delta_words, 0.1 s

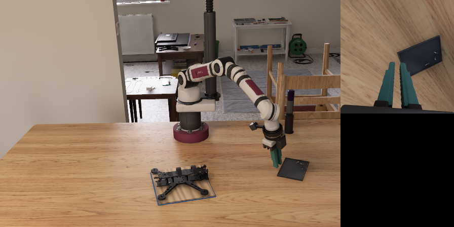R 358 756 1281, 20 95 22, 75 -30 59, 10. Camera 830, -2 38 92, 100 6 0

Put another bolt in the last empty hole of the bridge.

R right 46 down 2 away 29 tipnear 6 ccw 15 tipleft 2
